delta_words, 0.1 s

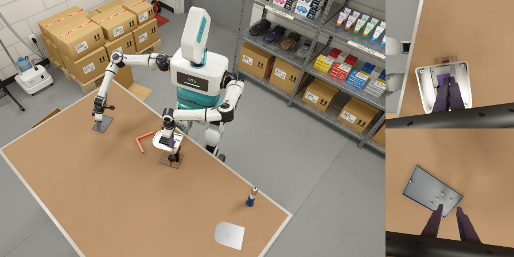R -666 1573 1243, -27 96 -3, 12 0 -99, 36. L -129 1399 979, 0 100 0, -31 0 -95, 5. Base. Camera 1615, 0 79 61, 100 0 0

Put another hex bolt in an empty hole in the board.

R right 0 L right 1 down 1 close 5 B500500500
